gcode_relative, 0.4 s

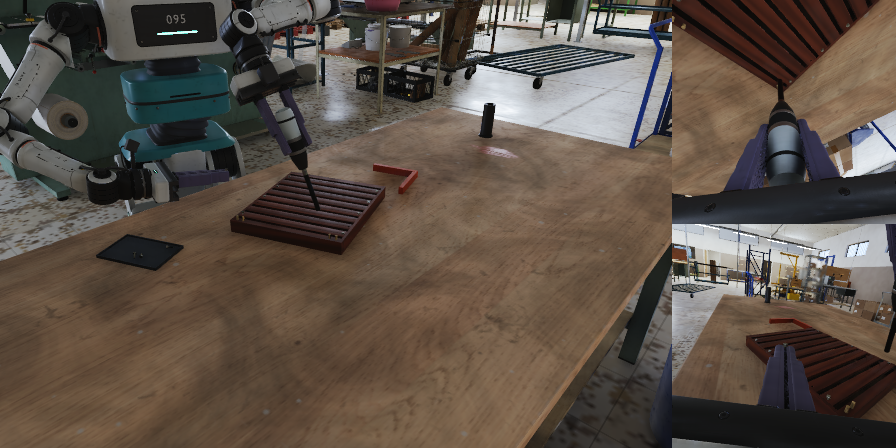R 440 -10 100, -1 99 -10, 100 0 -1, 2. L 636 91 218, 57 19 -80, -3 98 21, 37. Base. Camera 1524 -322 559, -77 44 -47, 49 87 0

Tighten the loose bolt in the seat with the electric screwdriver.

T1 G91 G1 X0.0 Y0.0 Z0.0 A0.0 B0.0 C0.0 S0.0
T2 G91 G1 X-58.8 Y-48.4 Z7.4 A-7.4 B8.7 C-0.9 S0.5
